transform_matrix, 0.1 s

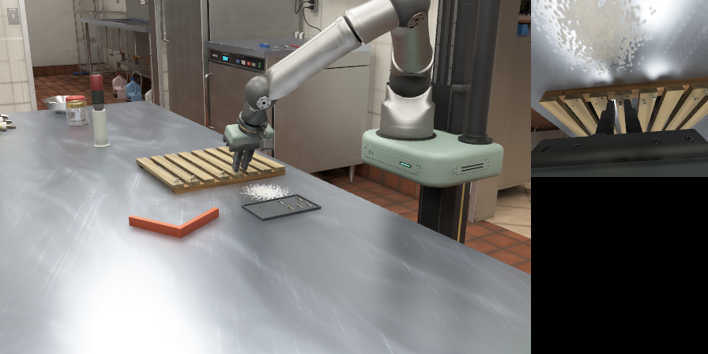R 531 -52 43, 1 -48 -88, 100 2 0, 14. Base. Camera 1164 1214 455, -46 -83 -30, -87 49 0
matrix: -0.013 1.000 0.008 0.531 0.875 0.016 -0.483 -0.052 -0.483 0.001 -0.875 0.043; gripper: 0.014
base: 0.000 0.000 0.000

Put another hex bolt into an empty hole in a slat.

matrix: -0.013 1.000 0.008 0.531 0.875 0.015 -0.483 -0.050 -0.483 0.000 -0.875 0.058
